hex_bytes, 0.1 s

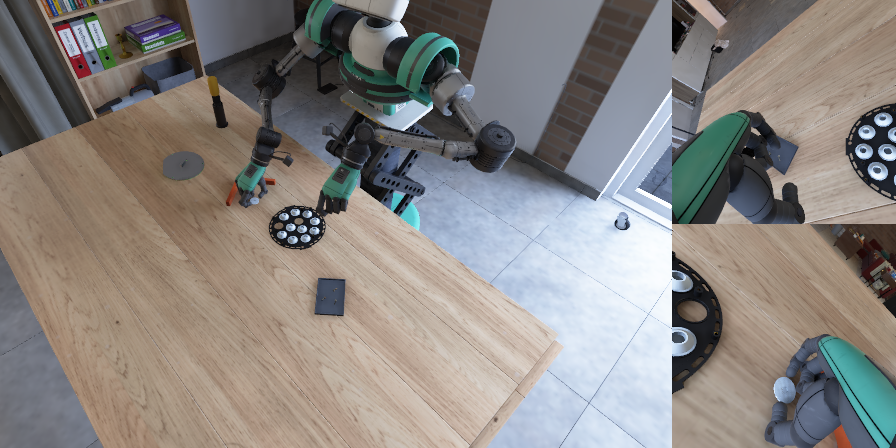R -253 1012 980, 0 100 0, -65 0 -76, 19, tips 17 23 106, 17 70 107, 7 44 70, -10 40 62, -21 40 56. L 4 841 792, 0 100 -1, 61 0 80, 27, tips 17 -18 107, 16 -76 107, 6 -44 74, -10 -41 66, -21 -39 60. Base. Camera 1774, 1 75 66, 100 -1 0

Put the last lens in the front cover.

800800800800800800D598028097F38037E57FE8008017E98018017EA8008077ED800800800800800800B93800800800800800800800800800800800800800800800800800800
